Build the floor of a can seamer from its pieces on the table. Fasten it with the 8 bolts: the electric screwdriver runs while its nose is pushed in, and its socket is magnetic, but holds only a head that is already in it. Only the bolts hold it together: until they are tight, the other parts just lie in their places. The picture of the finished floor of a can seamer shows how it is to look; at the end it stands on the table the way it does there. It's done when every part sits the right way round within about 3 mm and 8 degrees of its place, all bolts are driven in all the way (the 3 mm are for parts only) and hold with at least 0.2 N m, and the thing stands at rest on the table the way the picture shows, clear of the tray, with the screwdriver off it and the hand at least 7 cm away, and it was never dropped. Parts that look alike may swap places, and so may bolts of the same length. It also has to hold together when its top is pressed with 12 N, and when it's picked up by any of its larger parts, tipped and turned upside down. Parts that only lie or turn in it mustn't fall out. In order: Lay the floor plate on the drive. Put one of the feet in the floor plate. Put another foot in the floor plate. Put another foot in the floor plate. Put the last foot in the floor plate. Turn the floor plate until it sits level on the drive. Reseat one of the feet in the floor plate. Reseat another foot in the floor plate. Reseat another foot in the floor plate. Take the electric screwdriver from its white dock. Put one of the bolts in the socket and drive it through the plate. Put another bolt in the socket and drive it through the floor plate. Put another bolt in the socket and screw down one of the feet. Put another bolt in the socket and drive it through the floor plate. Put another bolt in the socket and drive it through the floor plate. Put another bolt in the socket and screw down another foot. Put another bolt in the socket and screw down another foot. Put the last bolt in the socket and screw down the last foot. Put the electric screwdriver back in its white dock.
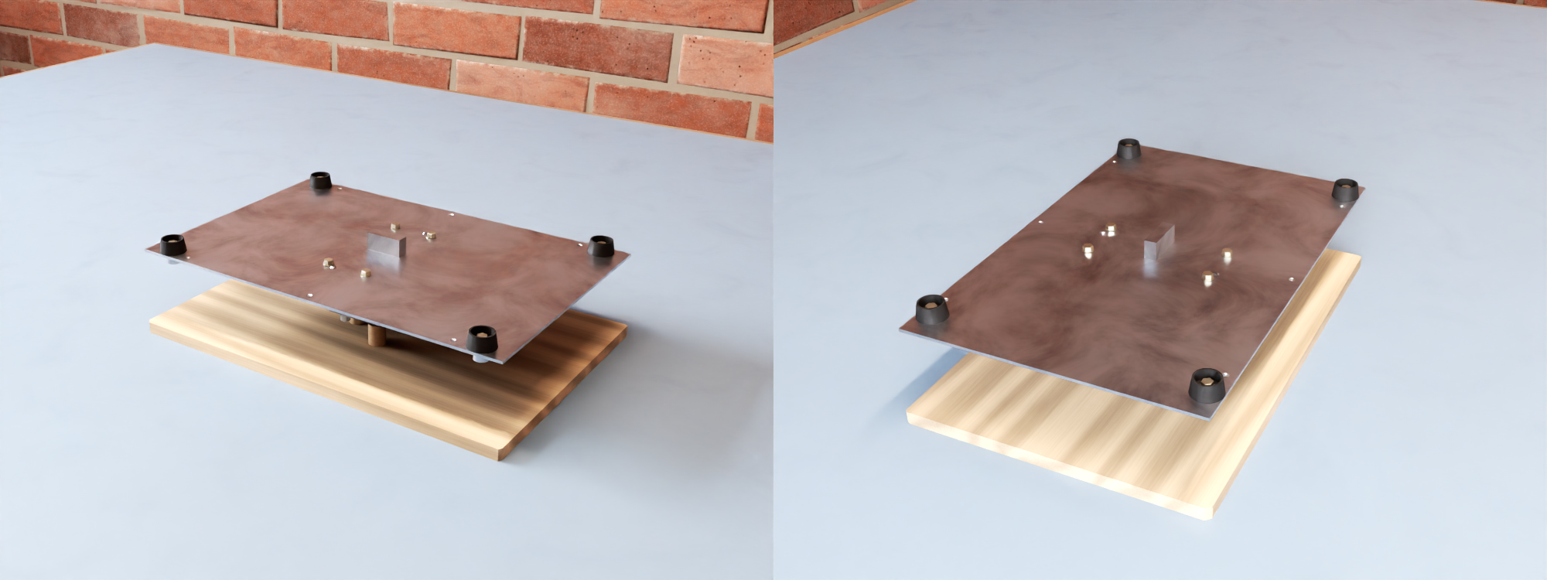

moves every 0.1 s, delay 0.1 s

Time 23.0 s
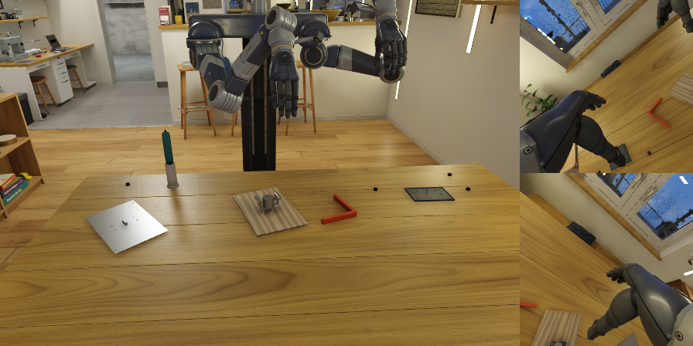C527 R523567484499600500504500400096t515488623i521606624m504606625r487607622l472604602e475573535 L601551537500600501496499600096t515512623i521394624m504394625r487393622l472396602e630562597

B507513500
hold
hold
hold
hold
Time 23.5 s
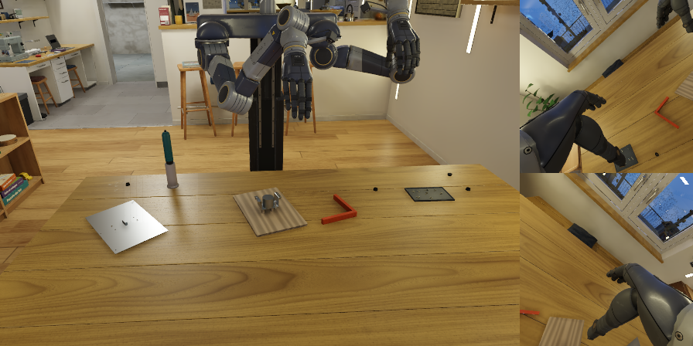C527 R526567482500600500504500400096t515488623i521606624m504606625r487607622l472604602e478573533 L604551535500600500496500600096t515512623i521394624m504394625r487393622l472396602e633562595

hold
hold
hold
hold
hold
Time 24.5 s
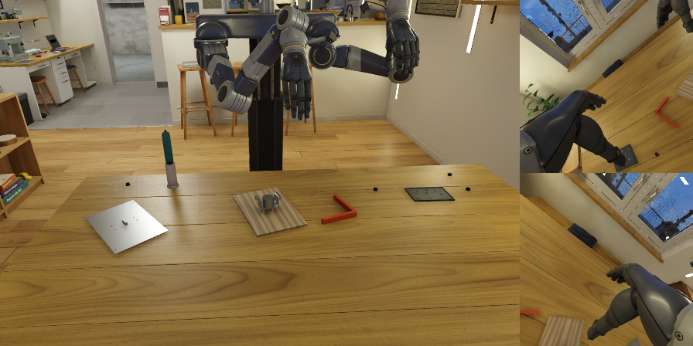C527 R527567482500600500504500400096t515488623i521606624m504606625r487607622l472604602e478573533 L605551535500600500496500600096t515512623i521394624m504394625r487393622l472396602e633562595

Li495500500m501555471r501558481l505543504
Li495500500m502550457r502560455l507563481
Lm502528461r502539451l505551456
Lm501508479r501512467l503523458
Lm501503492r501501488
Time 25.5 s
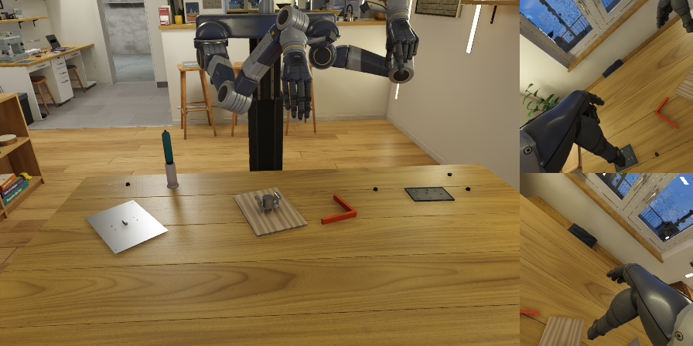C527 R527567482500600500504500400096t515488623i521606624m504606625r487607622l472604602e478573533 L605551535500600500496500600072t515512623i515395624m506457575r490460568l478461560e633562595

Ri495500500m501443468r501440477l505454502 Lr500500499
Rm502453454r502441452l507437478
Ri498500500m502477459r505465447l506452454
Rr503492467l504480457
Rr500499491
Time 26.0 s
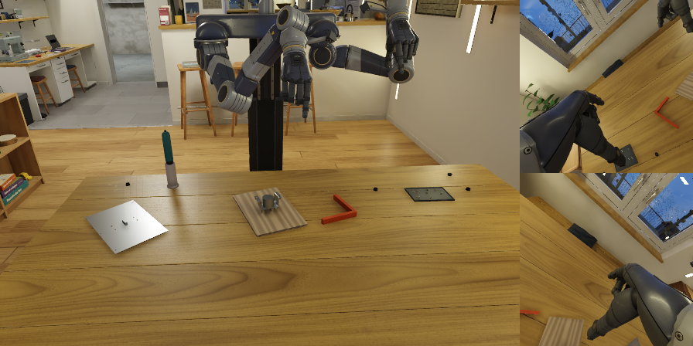C527 R527567482500600500504500400072t515488623i516604624m506544578r490540573l478537574e478573533 L605551535500600500496500600072t515512623i515395624m506457575r490460566l479461559e633562595

Rr500500498l501500496
Rr499500498l501501497
hold
Rl500500499
Rl500500499
hold
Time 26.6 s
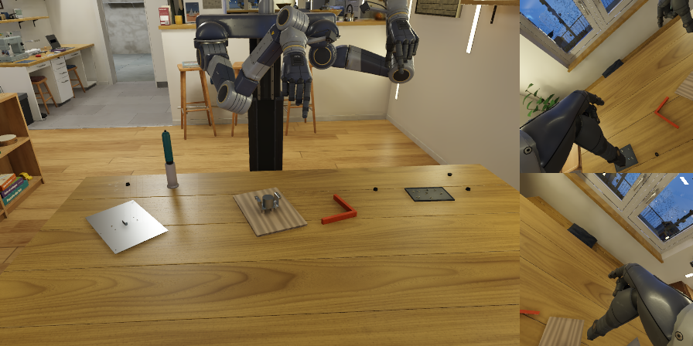C527 R527567482500600500504500400072t515488623i516605624m506544574r490540566l478539560e478573533 L605551535500600500496500600072t515512623i515395624m506457575r490460566l479461559e633562595

Rl500501500
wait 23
R494501500500502497500t500506502i499494502 L496503500499503501500t500494502i500512502e500505503
R482507498501508491500t500512501i500489501 L490512498496509504500t500488501i500517498e499515513
R469514496502514486500i500488501 L483523496494515507500i500516496e496525523
R459518495503518483500t500511499i500489496 L476531494492519509500t500489499i500512487e492534527
R453522494504520482500t500509495i500488489 L473535492491520510500t500492495i501512485e486544518
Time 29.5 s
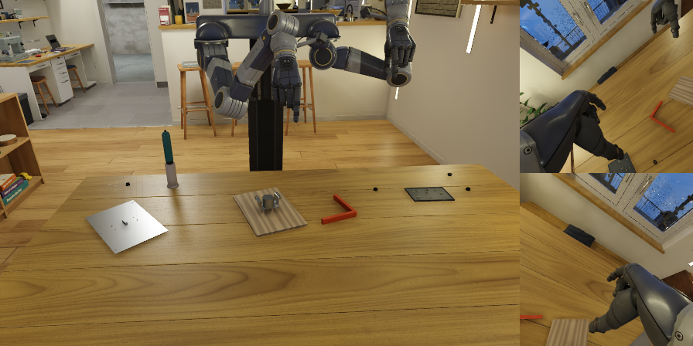C527 R519571481515599501490503401054t515499624i515593625m506544574r490540566l478539560e471582535 L600558533492600495512506599051t515501624i515413621m506457574r490460566l479461559e631571604

R452524494505519484500t500511489i501487483 L473537491491518510500t500489489i501511488
R453524494505518487500t501512484i501489486 L474538490492515508500t500488484i501510495
R454524495505518490500t501510487i501492493 L474539490494511506500t501489487i501509499e474545502
R454523497505517492500i500497498 L473539491496508504500t501489492i501505500
R455523498505516494500t500503497i500498500 L472538491497505503500t501490497i500504500e468538498
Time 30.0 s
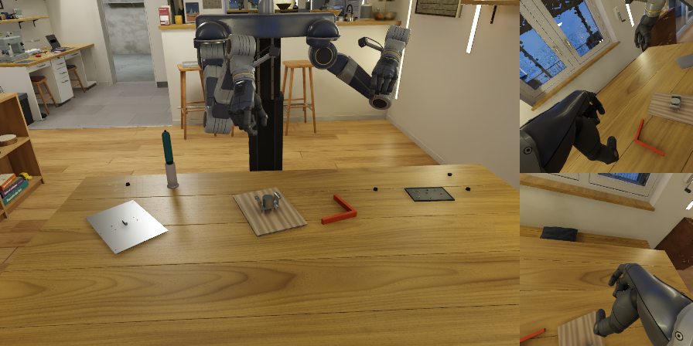C527 R494584477540591499458518411028t517516608i516575608m506544574r490540566l478539560e460597542 L585579527475596486537523590025t516483608i517430608m506457574r490460566l479461559e618596606

R455523498505516495500t500502499 L471537490t500499499i501503499
R455523498505516497500t500504499i501497499m500500499r500500499l500500499 L470537489499499500500t500497499i501508497m500500498r500500498l500499499
R456524498505516498500t500507499i501494498m500500497r500500497l501500497 L469536489501498499500t500491497i502513494m500500497r500500497l501500497
R456524499505516499500t500508498i501492497 L468534489502497499500t501484494i503516492m500500497r500500497l501499497
R456524500505516500500t500499500i499502501m500500501r500500501l500500501 L467532489503496498500t500501501i499494503m500500502r500500501l500500501
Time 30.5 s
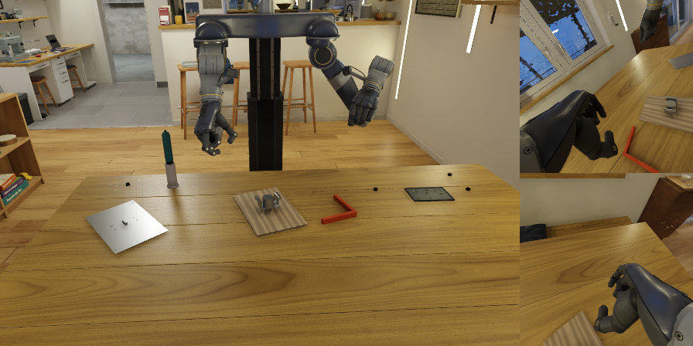C527 R470597476546588494435529430020t516523606i517570606m506544573r490540564l479539558e453604548 L569600520473595486538524589009t517473605i519441604m506457572r490460564l479461558e601612605

R456525502505516501500l500500502 L465531489504496498500t501504502m500500502l500500502e481513495
R457526503505516501500 L463530489504496499500m500500502
R457525503505516502500 L463528488505496500500t500502501m500500501l500500501
R457525504505517503500 L466524489505497501500
R458525505505518504500 L474518492503499501500
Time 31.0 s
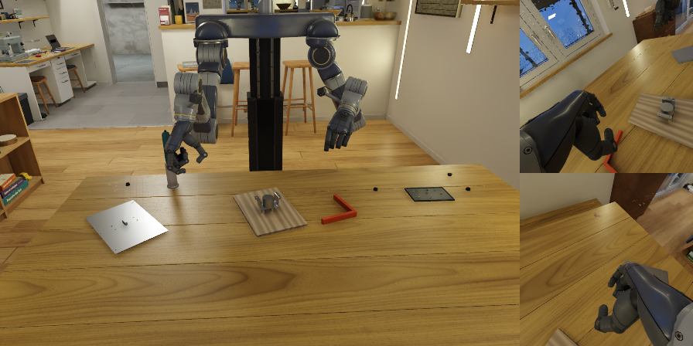C527 R446611476542590489417534455023t516521606i516573608m506544574r490540566l479539560e448608553 L549616514475596492532516594014t517474606i517433608m506457574r490460566l479461559e592617600

R459525507505518504500 L483512495502499501500
R459524508504519504500 L493505498
R460525509505520505500e491503505
R461526510506521505500
R462526511506521506500
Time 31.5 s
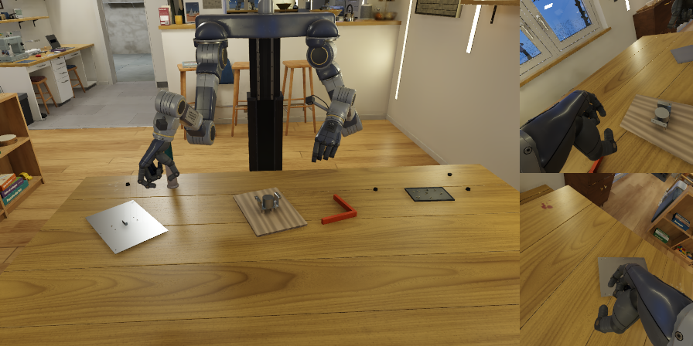C527 R424626479531594485405530491023t517520606i516573608m506544574r490540566l479539560e444610557 L543621512474596495530513594014t517474606i517433608m506457574r490460566l478461559e590618599

R462526512506522506500
R463526514507524506500
R464525516507526507500
R466526519508527507500
R468526521509528507500
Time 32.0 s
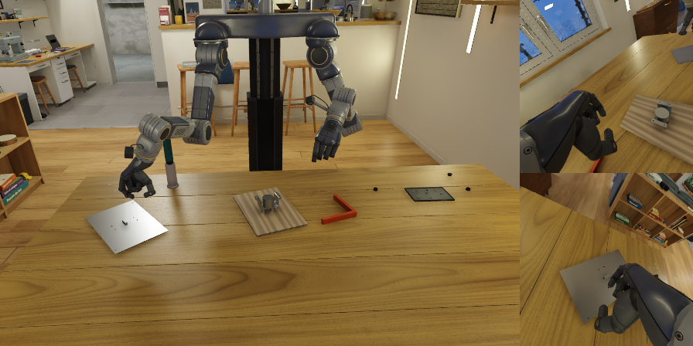C527 R402641487513598488409517538023t517520606i516573608m506544574r490540566l479539560e441608555 L543621512474596495530513594014t517474606i517433608m506457574r490460566l478461559e590618599

R471525521509527507500
R475526520509525507500
R482527517508520505500
R491525510504510503500
R498519504501503501500
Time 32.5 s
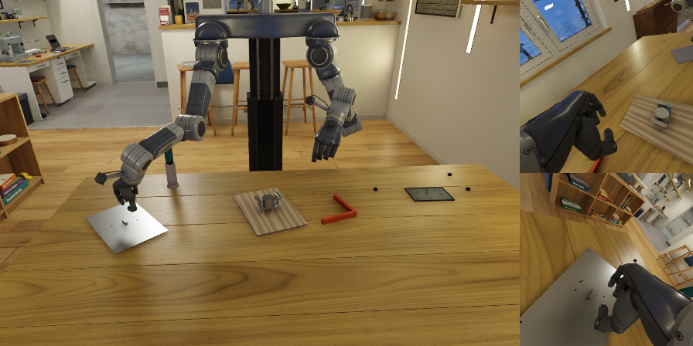C527 R389656497500600501433500574023t516520606i516573608m506544574r490540566l479539560e437602549 L543621512474596495530513594014t517474606i517433608m506457574r490460566l478461559e590618599

R501509501
hold
hold
hold
hold
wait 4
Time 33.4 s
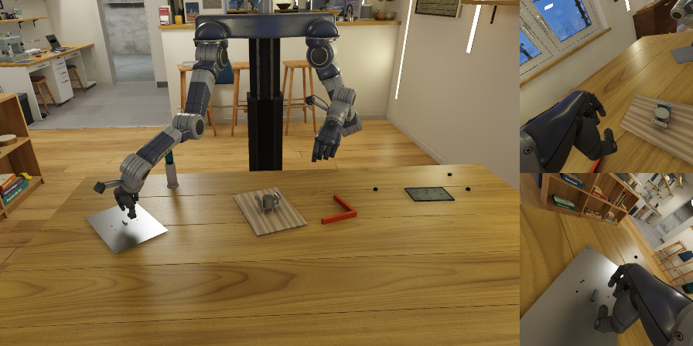C527 R389659497500600501434499575023t516520606i516573608m506544574r490540566l479539560e437601548 L543621512474596495530513594014t517474606i517433608m506457574r490460566l478461559e590618599

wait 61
R499501501
R496507500
R492512498
R493514498
R495514499
R497512501
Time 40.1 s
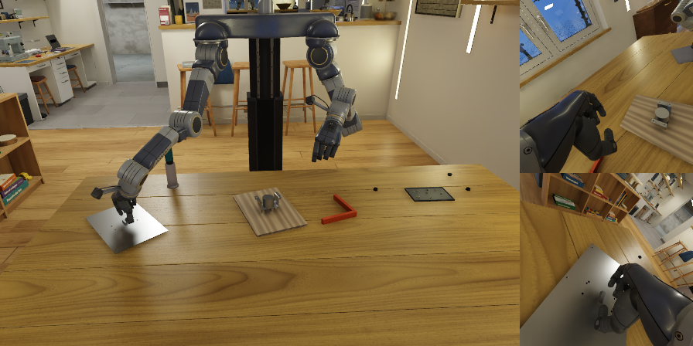C527 R386665496500600501434499575023t516520606i516573608m506544574r490540566l479539560e434596545 L543621512474596495530513594014t517474606i517433608m506457574r490460566l478461559e590618599

R499508501499499500500
hold
R501500502
hold
hold
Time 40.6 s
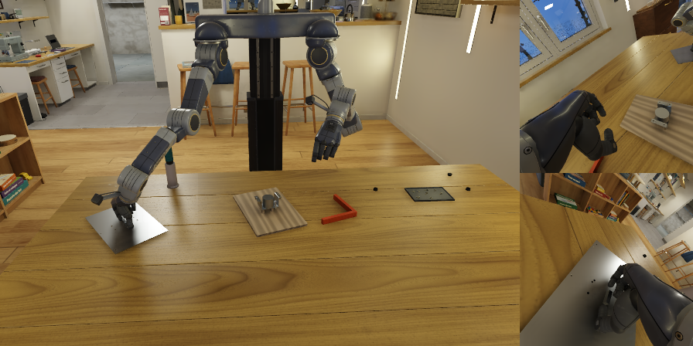C527 R385668496500600500433499574023t516520606i516573608m506544574r490540566l479539560e434596545 L543621512474596495530513594014t517474606i517433608m506457574r490460566l478461559e590618599

Rt501504500i501496500
Rt501505500i501495500
Ri501495500
Rt500503500i500495500
Ri500495500
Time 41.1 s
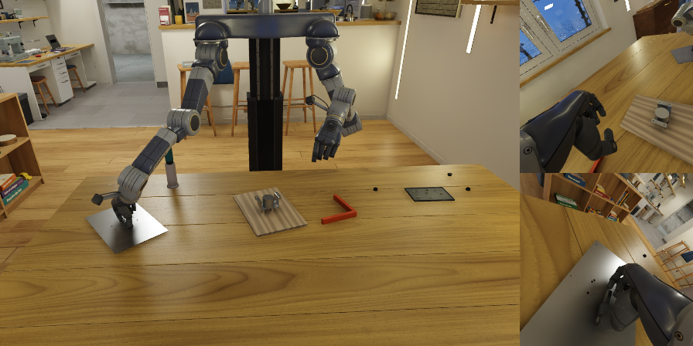C527 R385668496500600500433499574016t517525606i517568608m506544574r490540566l479539560e434596545 L543621512474596495530513594014t517474606i517433608m506457574r490460566l478461559e590618599

Rt500502500i500495500
Rt500497500i501495500
Ri501495500
Rt500502499i500498499
R500499501t501509497i501494496m500500498r500501498l500500498
Rt501514496i502490494m500500497r500500497l501500497
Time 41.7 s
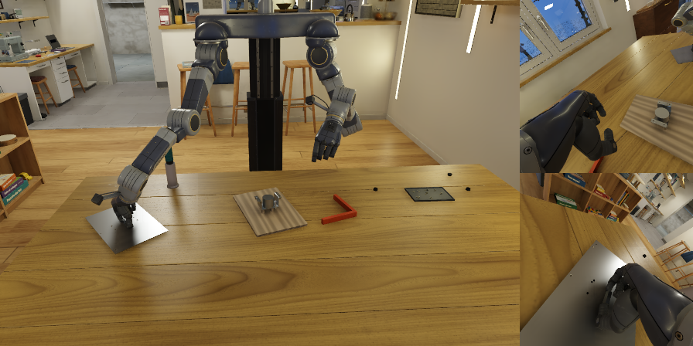C527 R385668496500600501433499574013t517525606i518562608m506544574r490540566l479539560e434596545 L543621512474596495530513594014t517474606i517433608m506457574r490460566l478461559e590618599

R500497501t501513496i502489494m500500497
Rt501513495i502486493m500500497r500500497l501501497
Rm500500497r500500497
Rt501513494m500500497l500500498
R500498502i503485492m500500497r500500497l500500498
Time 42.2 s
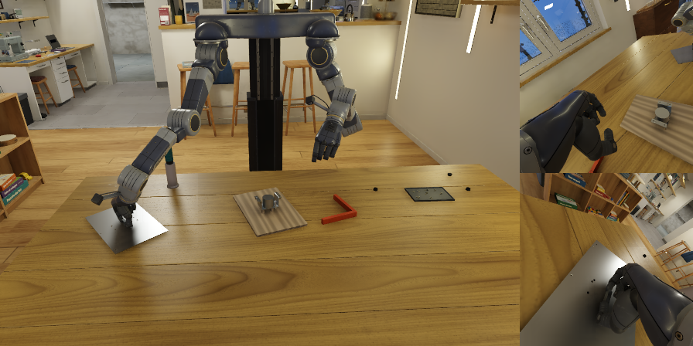C527 R385668496500600500433500574011t517528607i518563609m506544569r490540561l479540555e434596545 L543621512474596495530513594014t517474606i517433608m506457574r490460566l478461559e590618599

Rm500500497l500500498
Rm500500497r500501497l500501498
Rm500500497l500501498
R500497502m500500497r500501498l500501498
R500496502m500501498r500501498
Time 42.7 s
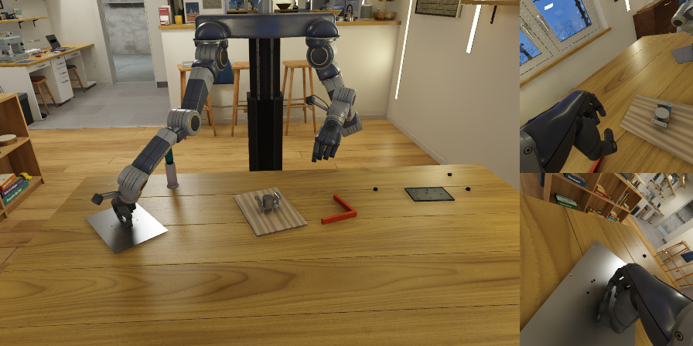C527 R385668496500600500433499574011t517528607i518563609m506544565r490541558l478541552e434596545 L543621512474596495530513594014t517474606i517433608m506457574r490460566l478461559e590618599

R500493501r500501499
R500489501r500501499
R501486501r500502499
R501487502
R501491501
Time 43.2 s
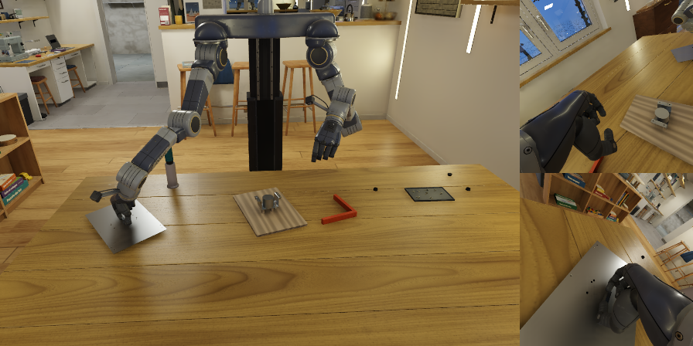C527 R385665496500600500433500574011t518528608i518562609m506545563r490543556l478541551e434598547 L543621512474596495530513594014t517474606i517433608m506457574r490460566l479461559e590618599

hold
Rt500513492
hold
hold
hold
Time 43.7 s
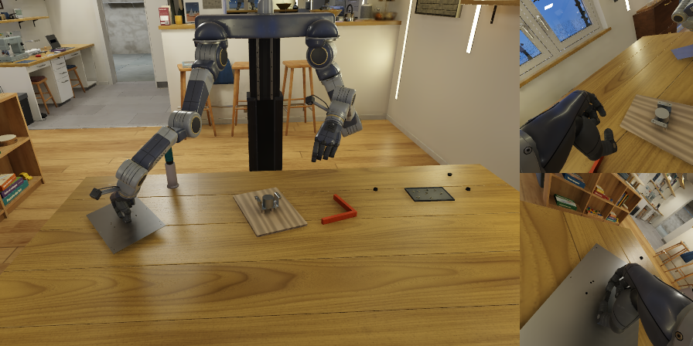C527 R385664496500600501433499574011t518528608i518562609m506545563r490543555l478541551e434598547 L543621512474596495530513594014t517474606i517433608m506457574r490460566l479461559e590618599

hold
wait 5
Ri503486492
hold
hold
Rt499513492
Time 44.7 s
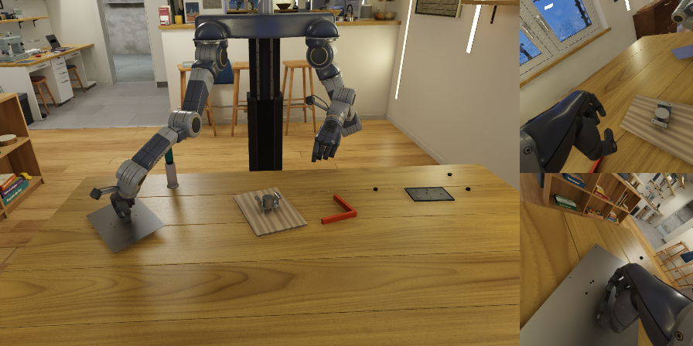C527 R385664496500600501433499574011t518528608i518563609m506545563r490543555l478541551e434598547 L543621512474596495530513594014t517474606i517433608m506457574r490460566l479461559e590618599

hold
hold
hold
hold
hold
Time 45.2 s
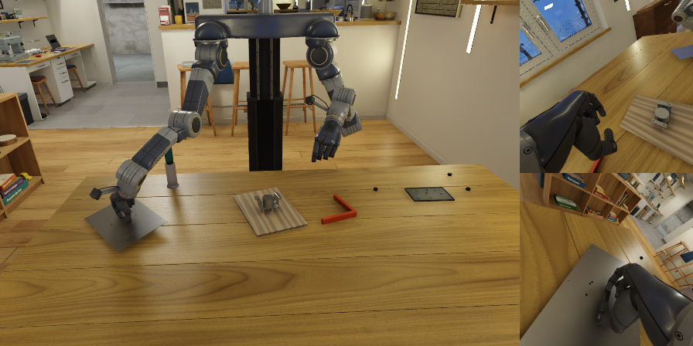C527 R385664496500600501433499574011t517528608i518563609m506545563r490543555l478541551e434598547 L543621512474596495530513594014t517474606i517433608m506457574r490460566l479461559e590618599

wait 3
Rt501513492
R501498501
R501503500500501499500
R501505500
R501504501
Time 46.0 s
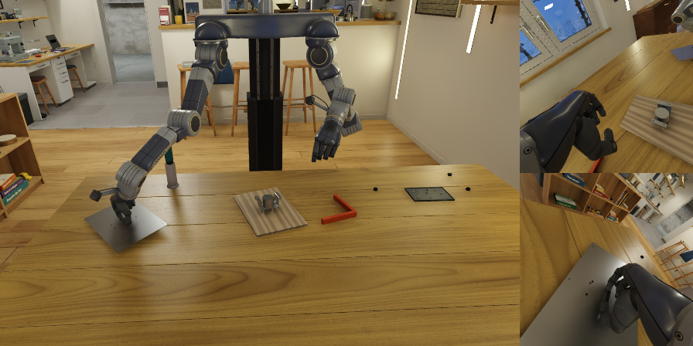C527 R385666495501600501434500575011t517528608i519563609m506545563r490543555l478541551e434596545 L543621512474596495530513594014t517474606i517433608m506457574r490460566l479461559e590618599

R501502501
R501501501
R501500501
hold
Ri502486492 L500500501
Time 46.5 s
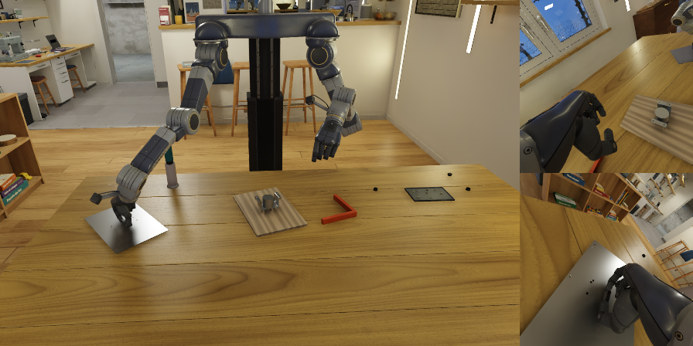C527 R385667495500600501434500575010t517529607i518563609m506545563r490543555l478541551e433595544 L543621512474596495530513594014t517474606i517433608m506457574r490460566l479461559e590618599

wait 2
Rt501512493
R501502502t501509495i501490495
Rt500503499i500497499
Rt500499500i500501500
Rt500497500i500502500
Rt500496500i500504500
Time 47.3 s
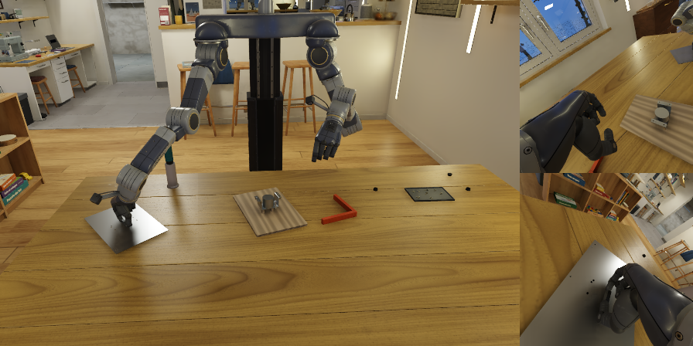C527 R385668495501600501434500575011t517528607i518564609m506545563r490543555l478541551e433594544 L543621512474596495530513594014t517474606i517433608m506457574r490460566l479461559e590618599

Rt500495500i500506500m500500501
Rt499492500i498512499m500499505r500498505l500498504
Rt499495500i498511499m500498507r500499505l501498505
Rt500498499i498509498m500498508r500499505l500498506
Ri499500499m500500506r500499505l500499505
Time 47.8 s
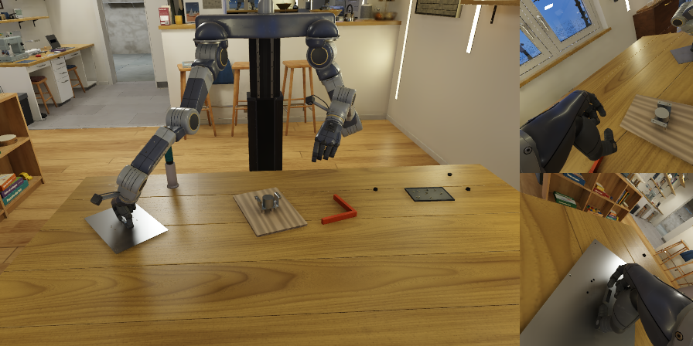C527 R385668496501600501434500575025t516520607i516576608m506543569r490542560l479539555e433595544 L543621512474596495530513594014t517474606i517433608m506457574r490460566l479461559e590618599

Ri500497500r500499505
Rm500501502r500499504
R501496501i500498500
R502488501i500499500r500499501
R504480502
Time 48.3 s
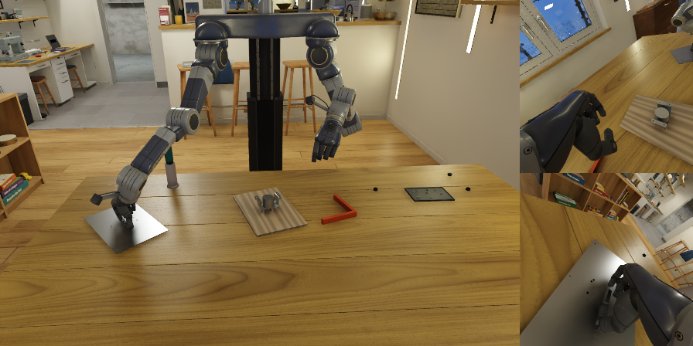C527 R386667495501600501434500575023t517521606i516574608m506544574r490541565l479539559e434596545 L543621512474596495530513594014t517474606i517433608m506457574r490460566l479461559e590618599

R508479504
R510483505
R507490503
hold
hold
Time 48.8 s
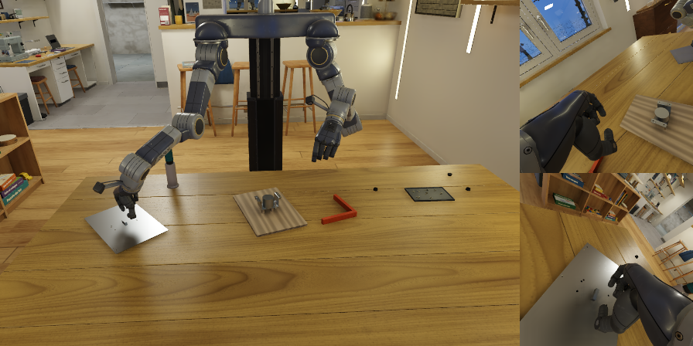C527 R389659496501600501434500575023t517521606i516574608m506544574r490540566l479539559e436601548 L543621512474596495530513594014t517474606i517433608m506457574r490460566l479461559e590618599

hold
hold
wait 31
R499501501
R494508500500499501500
R491513499500498501500
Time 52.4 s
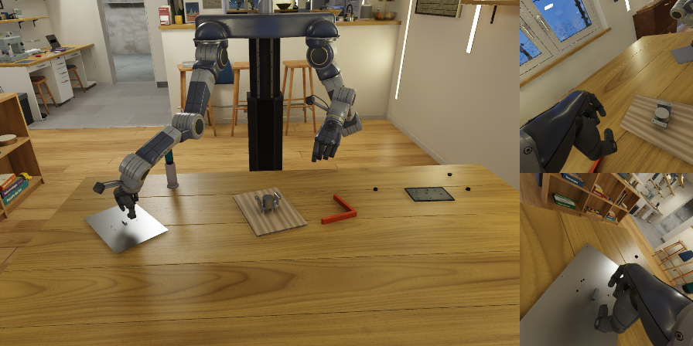C527 R388660496501600501434500575023t517521606i516574608m506544574r490540566l479539559e436600547 L543621512474596495530513594014t517474606i517433608m506457574r490460566l479461559e590618599

R492515499500498500500
R494514499
R497511501
R500506501
R501502502
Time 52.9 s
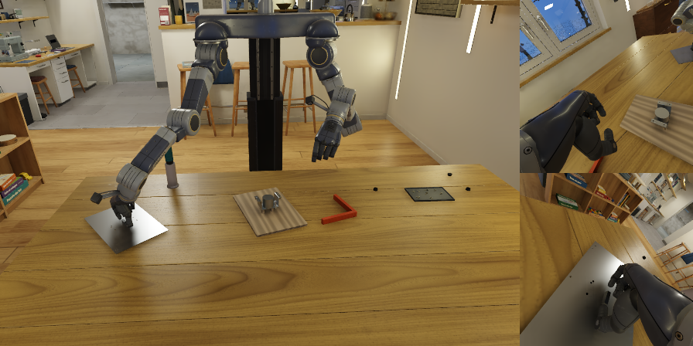C527 R385668495500600501432499573023t517521606i516574608m506544574r490540566l479539559e433595545 L543621512474596495530513594014t517474606i517433608m506457574r490460566l479461559e590618599

hold
hold
hold
Rt501505500i501495500
hold
Rt500504500i500495500
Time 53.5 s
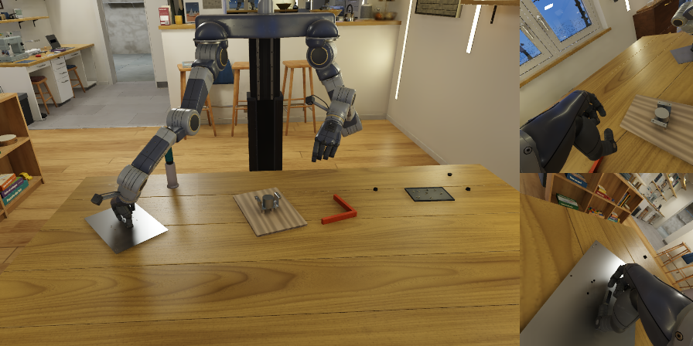C527 R385668496500600501432499573018t517524606i517570608m506544574r490540566l479539559e433596545 L543621512474596495530513594014t517474606i517433608m506457574r490460566l479461559e590618599

Rt500502500i500495500
Ri501495500
Rt500502500i500495500
Rt500497500i501495500
Ri500495500
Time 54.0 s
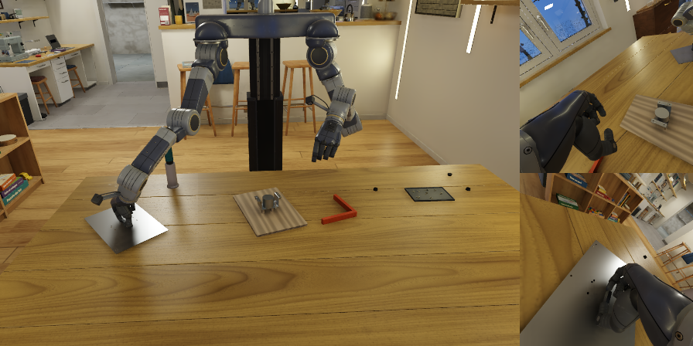C527 R385668496500600501432499573014t517525606i518563608m506544574r490540566l479539559e433596545 L543621512474596495530513594014t517474606i517433608m506457574r490460566l479461559e590618599

Rt500503499i500497499
Rt500510497i501493496m500500497r500500498l500501498
R501498500t501515495i502490493r500500497l501500497
Ri502489493m500500497l501501497
Rt502514495i503486493m500500497r500500497l501501498
Rm500500497r500500497l500500498
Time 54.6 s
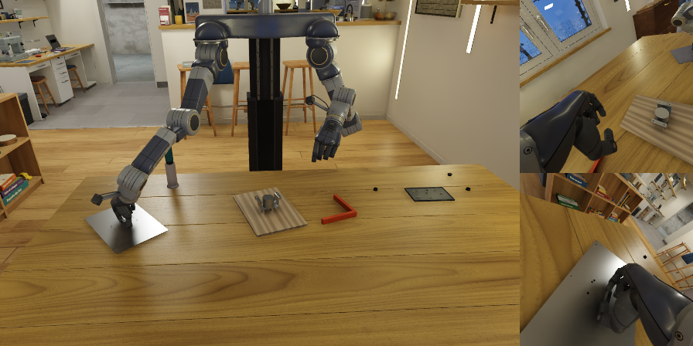C527 R385668495500600501432499573011t517528606i518563608m507544571r490540563l479539556e433596545 L543621512474596495530513594014t517474606i517433608m506457574r490460566l479461559e590618599

R500498502m500500497l500500498
Rt501513494i502485492m500500497r500500497l500500498
Rm500500497l500501498
Rm500500497r500501497l500501498
Ri502486492m500500497l500501498
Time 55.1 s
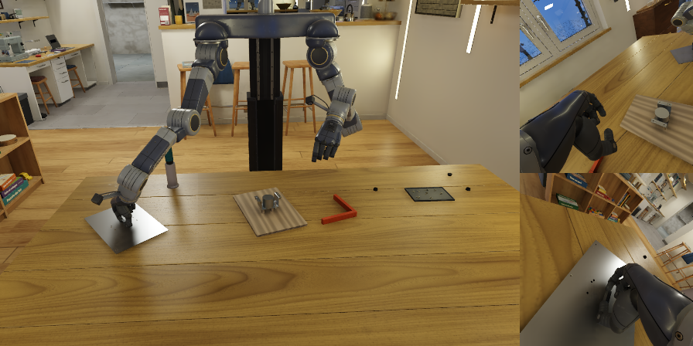C527 R385668495500600501432500573011t517528607i518563609m507544566r490540559l479540553e433596545 L543621512474596495530513594014t517474606i517433608m506457574r490460566l479461559e590618599

R500498501i503486492m500501498
R500496501m500501498r500501499l500501499
R500492501
R500488501t501515493i502485492r499501499
R501487501r499501499
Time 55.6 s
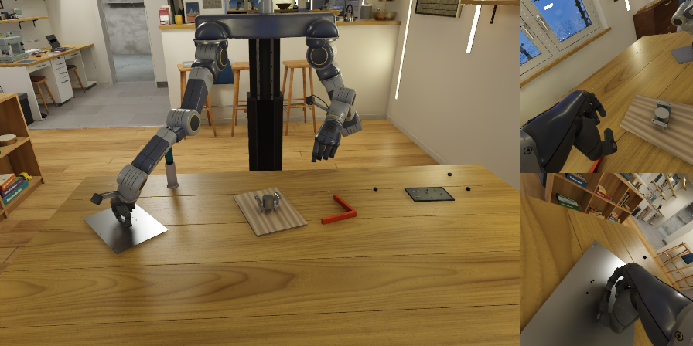C527 R385667495500600501432500574011t518528608i519563609m507545563r490542557l479542551e434597545 L543621512474596495530513594014t517474606i517433608m506457574r490460566l479461559e590618599

R501488502
Rr500501499
hold
R501497501
hold
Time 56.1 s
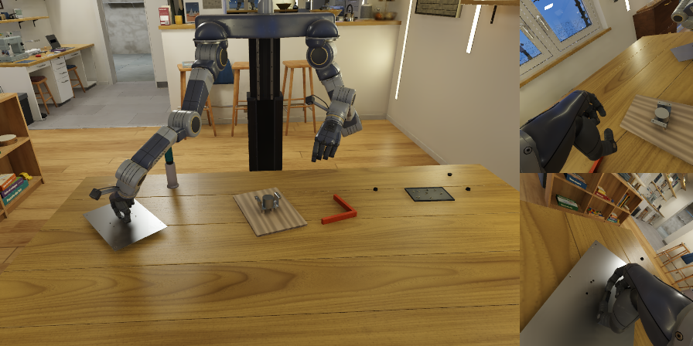C527 R385664495500600501432499573011t518528608i519562609m507545562r490543556l479542551e434598546 L543621512474596495530513594014t517474606i517433608m506457574r490460566l479461559e590618599

hold
hold
hold
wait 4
Rt501515491
hold
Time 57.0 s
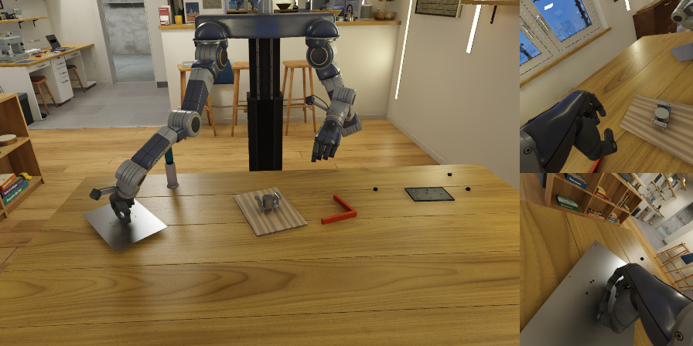C527 R385664495500600501432499573011t518528608i519562609m507545562r490543556l479542551e434598546 L543621512474596495530513594014t517474606i517433608m506457574r490460566l479461559e590618599

hold
hold
hold
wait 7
R502494501500499500500
R505485502500497500500
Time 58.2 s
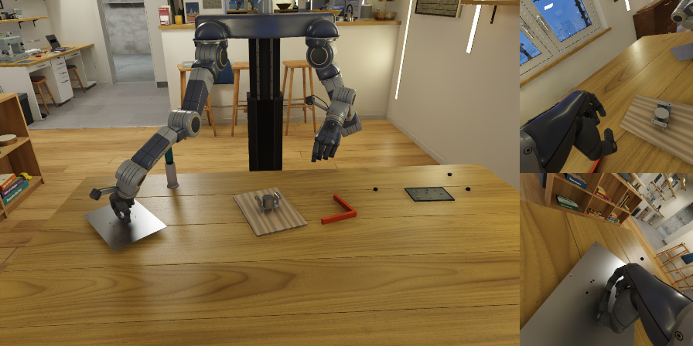C527 R385664495500600501432499573011t518528608i519563610m507545562r490543556l479542551e434598546 L543621512474596495530513594014t517474606i517433608m506457574r490460566l479461559e590618599

R510476503499494500500
R521476505499486501500
R531480507500480501500
R536484508500477500500
R537485506500476500500
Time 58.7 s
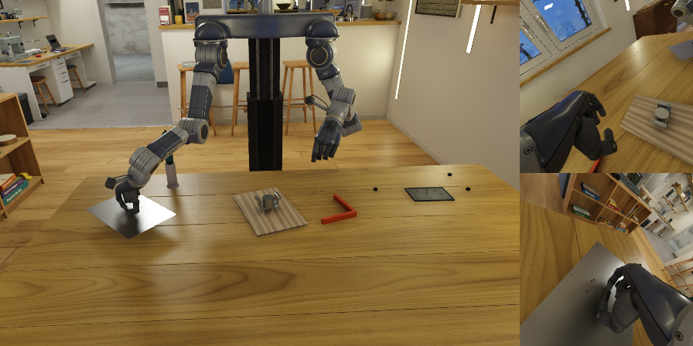C527 R395654497500600501417499555011t519528608i519563610m507545562r490543556l479542551e442611559 L543621512474596495530513594014t517474606i517433608m506457574r490460566l479461559e590618599

R537488507500475500500
R537489506500475500500
R537490507500476500500
R538491507500476500500
R538493507500475500500
